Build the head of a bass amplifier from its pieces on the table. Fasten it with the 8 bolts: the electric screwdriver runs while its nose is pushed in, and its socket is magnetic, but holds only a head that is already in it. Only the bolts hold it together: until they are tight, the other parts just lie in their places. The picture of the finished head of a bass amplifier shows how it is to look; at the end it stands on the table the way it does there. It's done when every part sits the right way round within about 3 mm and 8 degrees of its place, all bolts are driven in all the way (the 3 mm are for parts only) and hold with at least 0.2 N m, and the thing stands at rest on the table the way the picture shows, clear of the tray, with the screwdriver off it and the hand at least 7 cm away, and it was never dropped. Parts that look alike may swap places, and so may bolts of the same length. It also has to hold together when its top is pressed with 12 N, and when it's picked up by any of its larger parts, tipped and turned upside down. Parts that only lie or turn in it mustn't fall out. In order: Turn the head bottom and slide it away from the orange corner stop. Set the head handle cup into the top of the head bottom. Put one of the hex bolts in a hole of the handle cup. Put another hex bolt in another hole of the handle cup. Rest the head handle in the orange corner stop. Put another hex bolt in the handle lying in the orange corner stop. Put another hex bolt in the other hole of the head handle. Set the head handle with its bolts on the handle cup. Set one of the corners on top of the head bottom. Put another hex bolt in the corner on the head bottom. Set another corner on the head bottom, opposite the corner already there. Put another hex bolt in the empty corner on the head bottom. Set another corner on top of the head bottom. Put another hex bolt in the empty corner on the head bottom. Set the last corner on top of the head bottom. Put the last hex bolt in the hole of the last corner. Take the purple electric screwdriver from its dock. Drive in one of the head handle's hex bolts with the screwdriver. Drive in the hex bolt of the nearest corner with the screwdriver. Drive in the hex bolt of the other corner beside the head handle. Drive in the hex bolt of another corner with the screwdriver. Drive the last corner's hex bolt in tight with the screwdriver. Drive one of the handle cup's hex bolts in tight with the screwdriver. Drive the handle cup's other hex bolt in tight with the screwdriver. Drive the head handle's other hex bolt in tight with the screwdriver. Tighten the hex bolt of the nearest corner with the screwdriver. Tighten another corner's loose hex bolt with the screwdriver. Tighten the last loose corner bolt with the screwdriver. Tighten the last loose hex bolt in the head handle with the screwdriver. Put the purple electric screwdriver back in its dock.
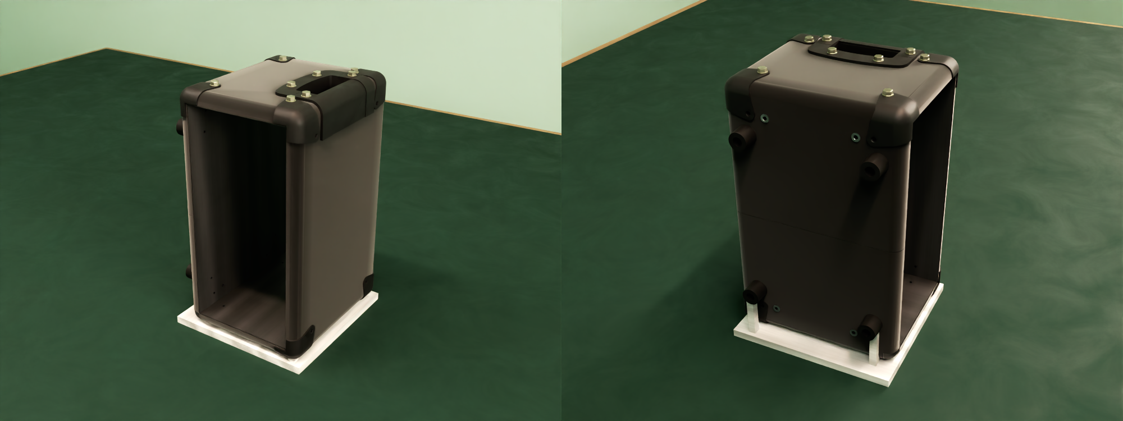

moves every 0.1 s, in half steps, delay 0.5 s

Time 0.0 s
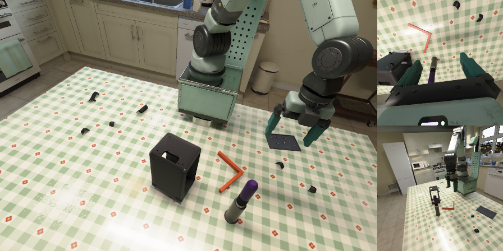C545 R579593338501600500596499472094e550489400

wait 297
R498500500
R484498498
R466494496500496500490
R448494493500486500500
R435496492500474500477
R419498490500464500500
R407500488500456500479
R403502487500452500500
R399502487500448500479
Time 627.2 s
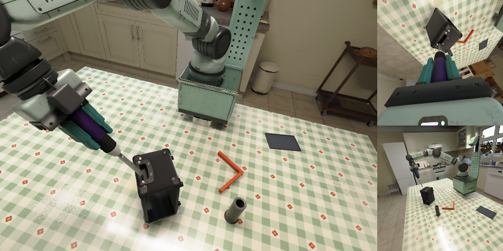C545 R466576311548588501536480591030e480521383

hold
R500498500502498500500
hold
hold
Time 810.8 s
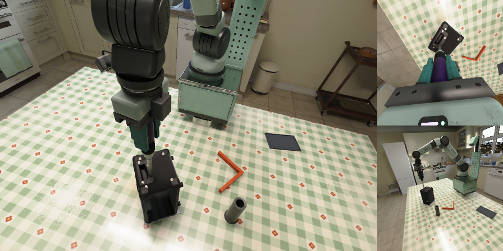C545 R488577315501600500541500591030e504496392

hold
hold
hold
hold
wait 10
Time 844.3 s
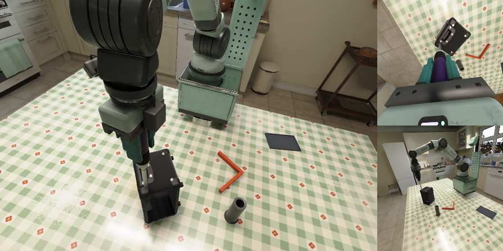C545 R486576307500600500542500591030e504502385

R500510502
hold
hold
hold
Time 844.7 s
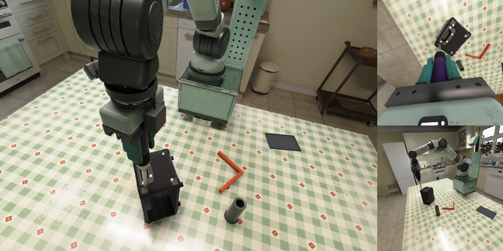C545 R486576307500600500542499591030e503502385

hold
hold
hold
hold
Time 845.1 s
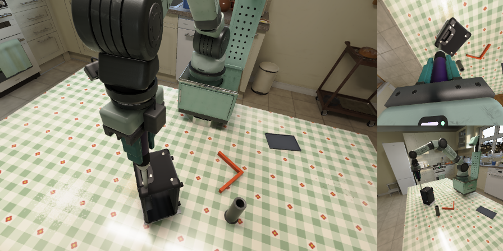C545 R486577307500600500542500591030e503502385

hold
hold
hold
hold
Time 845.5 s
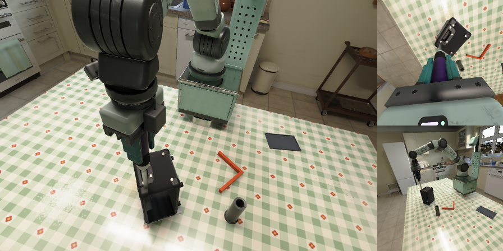C545 R486577307500600500542499591030e503502385

hold
hold
hold
hold
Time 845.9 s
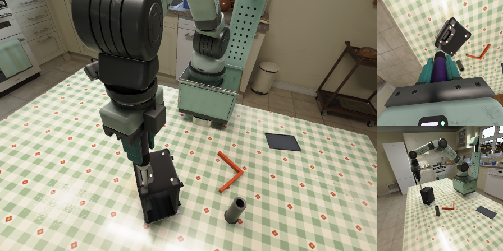C545 R486577307500600500542499591030e503502385

hold
hold
hold
hold
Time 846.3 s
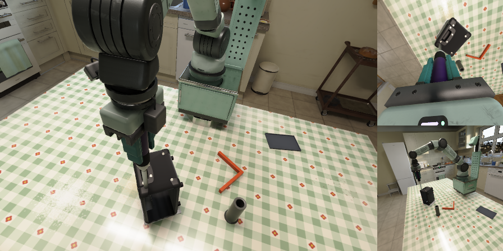C545 R486577307500600500541500591030e503502385

hold
hold
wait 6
R500504502
R500502502
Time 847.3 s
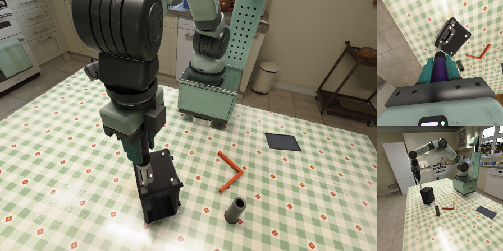C545 R486577307500600500542500591030e503502385

R500500502
R502500498504500502500
R513500494507500509500
R522502489512500518500
R530504484517500524500
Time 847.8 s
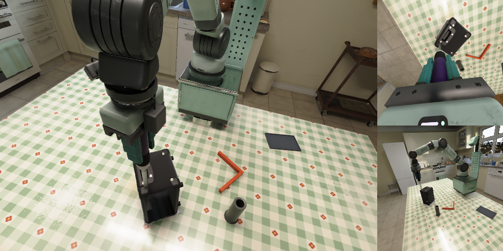C545 R486577307500600500542500591030e503502385

R535508480519500527500
R537512481518500529500
R535516480518500529500
R531518480519502527500
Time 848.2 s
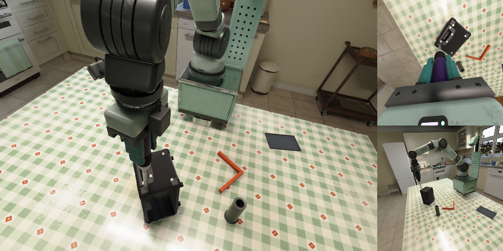C545 R488576306495600503542499591030e505502384

R526518483515502522500
R522516489512500518500
R513512494507500509500
R504506499504500502500
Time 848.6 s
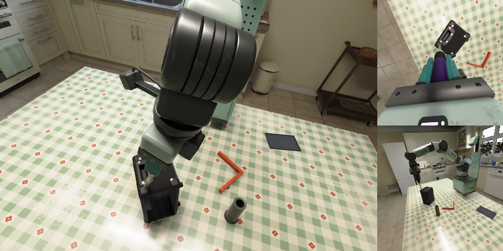C545 R495578302474595516542496591030e515508374

R498500500
R498494502
R498486502
R500478502
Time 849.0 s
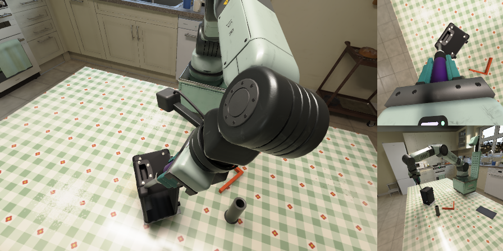C545 R501581298459588525543494590030e524518365

R502476502500500498500
R503480506495500493500
R504482515490500485500
R505480525487500476500
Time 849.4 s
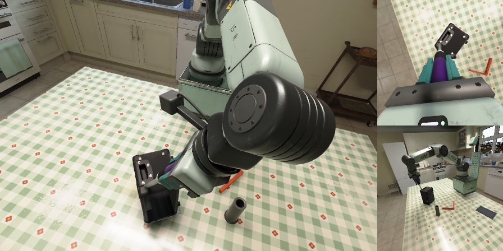C545 R501580298459587526543494590030e525520364

R508478533483500472500
R509478537482500469500
R512482536482500469500
R508486535482500471500
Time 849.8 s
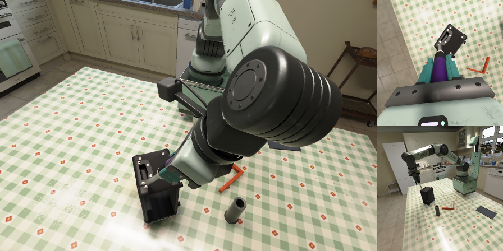C545 R501576299462590524543494590030e525517366

R504490529485500476500
R501494522490500481500
R502496514494500487500
hold
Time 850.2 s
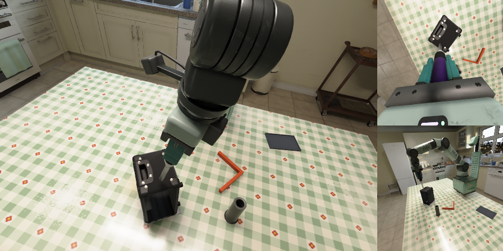C545 R503572306482598512542496591030e518503378

hold
hold
hold
hold
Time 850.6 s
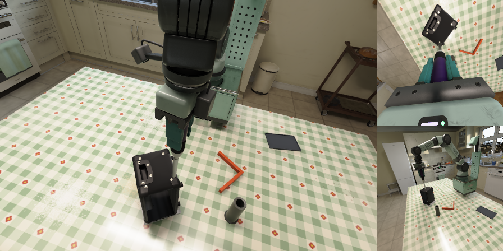C545 R504571312499600502541499591030e513495390

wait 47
R494510499
R488522500
R486526500
R492512499
hold
R500498500
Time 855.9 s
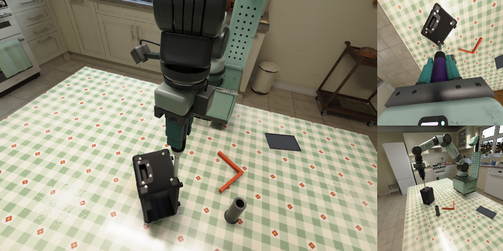C545 R504571312500600501541499591030e513494391

hold
hold
R500500500
R500504500
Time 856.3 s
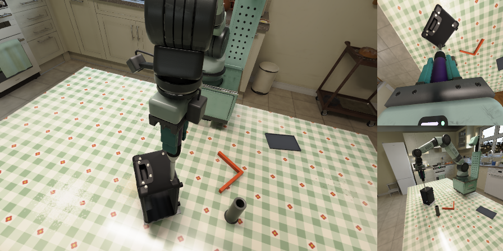C545 R502575312500600501541499591030e511495390

R500508502
R500510502
R500512502
R500508500
hold
R500508500
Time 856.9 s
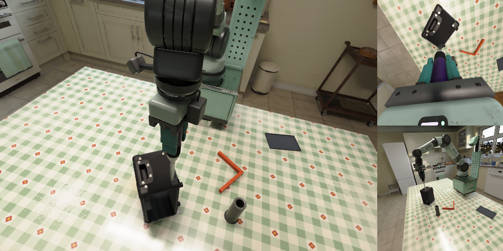C545 R502576312500600501541499591030e511495390

hold
hold
R500508502
hold
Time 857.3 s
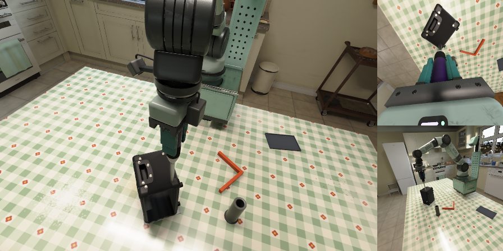C545 R502577312500600501541499591030e511495390

hold
hold
hold
hold
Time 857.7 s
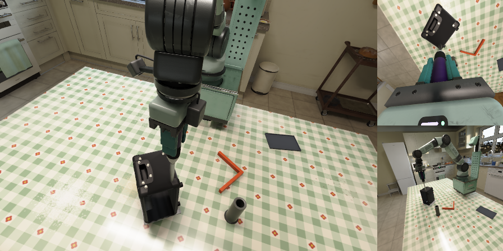C545 R502577312500600501541499591030e511495390

hold
hold
hold
hold
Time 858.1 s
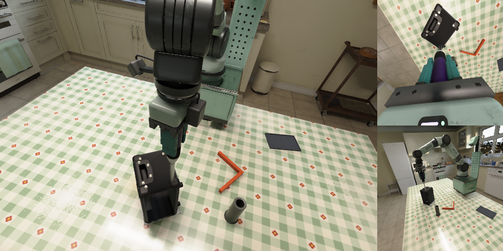C545 R502577312500600501541499591030e511495390

hold
hold
hold
hold
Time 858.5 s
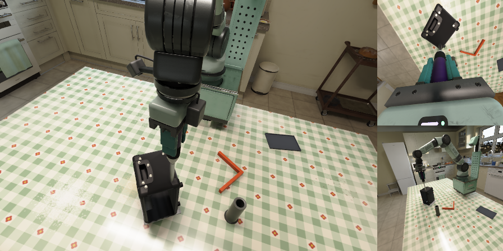C545 R502577312500600501540499591030e511495390

hold
hold
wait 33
R500504502
R500502502
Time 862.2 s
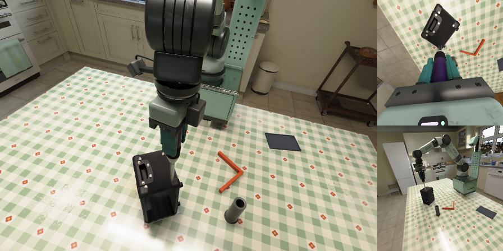C545 R502577312500600501541499591030e511495390

R500500502
R506502499503500504500
R515502492509500511500
R526506487514500520500
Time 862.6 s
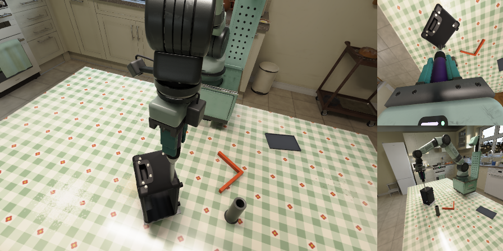C545 R502577312500600501541499591030e511495390

R532508484517500524500
R535510482518500529500
R535514480520500529500
R531516482519502527500
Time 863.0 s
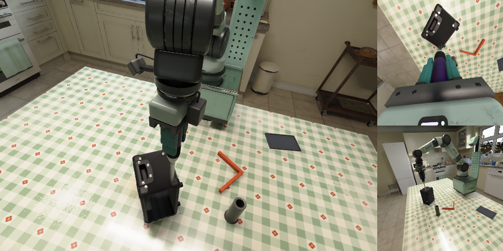C545 R502576312499600501541499591030e512495390

R528518485517502526500
R526518487515500522500
R519516492512500516500
R511512495509502509500
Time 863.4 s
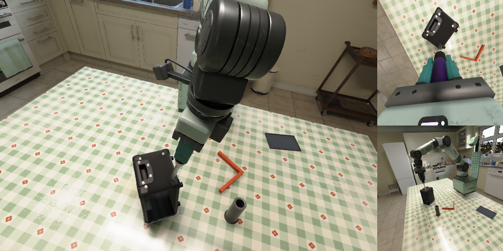C545 R508577309481597512541497591030e520500381

R504504499
R500498502
R498494504
R498486502
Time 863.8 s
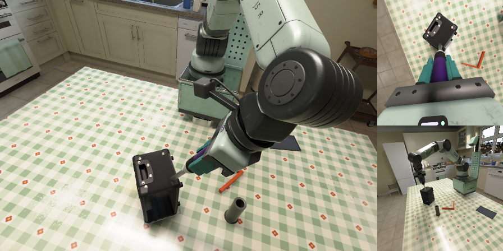C545 R515580305462590523542495591030e529510371

R500478500
R494478503500500500500
R483482510497500496500
R465484522492500487500
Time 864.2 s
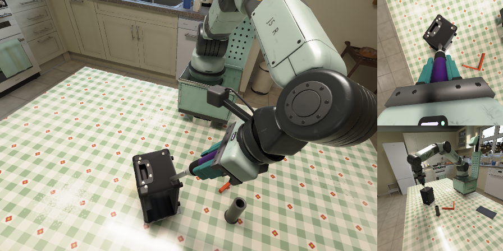C545 R516581304458587526543494590030e532513368

R447486534488500480500
R434484546487500478500
R431484552485500476500
R425482553483500474500
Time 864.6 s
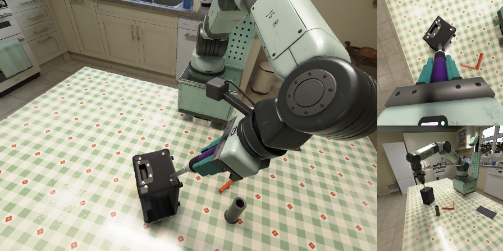C545 R516578304459587526543493590030e531512369

R423482549483500474500
R428484545485500476500
R432486542487500478500
R449490534490500483500
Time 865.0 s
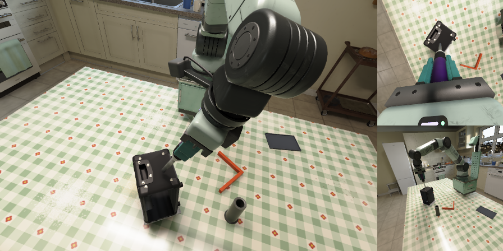C545 R505575311471594519542495591030e522502379

R462494525492500487500
R480500514
R491500505498500498500
R498498502
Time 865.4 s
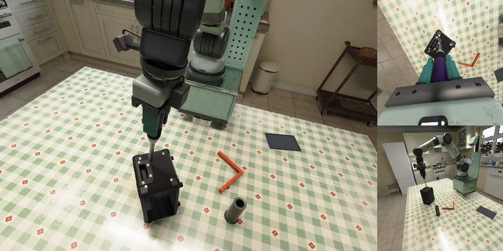C545 R489572322489599507541498591030e511492395

hold
hold
hold
hold
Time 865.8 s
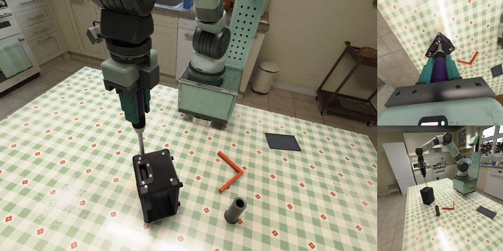C545 R481571327499600501541499591030e507490401

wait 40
R498502500
R494514501
R488524500
R490522501
R496510501
hold
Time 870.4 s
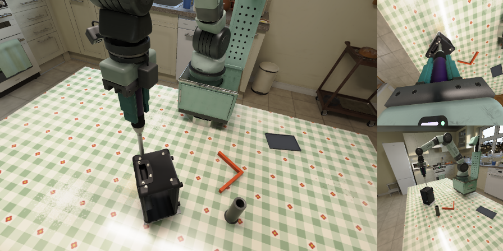C545 R481571327500600501541499591030e507490401

hold
hold
hold
R500500498
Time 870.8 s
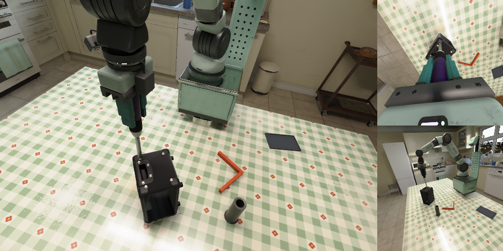C545 R479575328500600501541499591030e505491400

R500504498
R500508500
R500510500
R500512500
hold
R498506500
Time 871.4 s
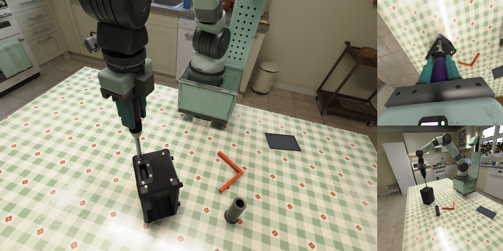C545 R479575327500600501541499591030e505491400

R500506500
R500508500
hold
hold
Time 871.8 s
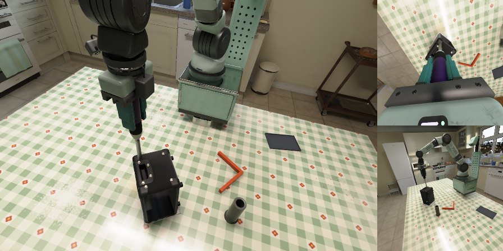C545 R479576327500600501541499591030e505491400

hold
hold
hold
hold
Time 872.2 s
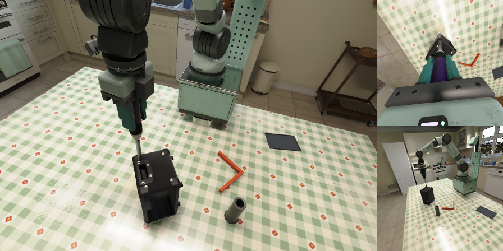C545 R479577327500600501541499591030e505491400

hold
hold
hold
hold
